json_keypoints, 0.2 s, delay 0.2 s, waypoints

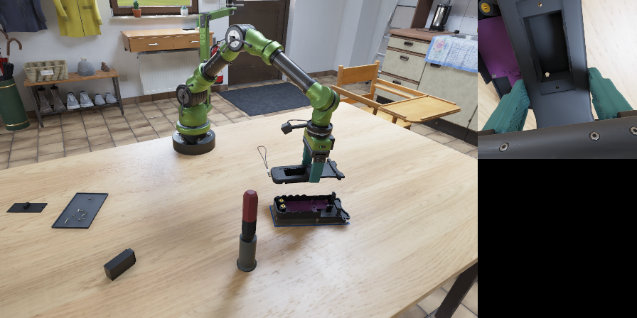R 464 -206 103, -2 1 -100, -35 94 2, 73. Camera 453 -982 584, -22 83 -52, 96 28 3
{"arm": {"points": [465.6, -207.6, 223.2, 480.0, -249.5, 102.4, 447.2, -162.7, 104.0]}}

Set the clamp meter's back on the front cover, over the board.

{"arm": {"points": [468.5, -214.3, 223.2, 481.1, -251.6, 102.5, 451.9, -174.2, 103.9]}}
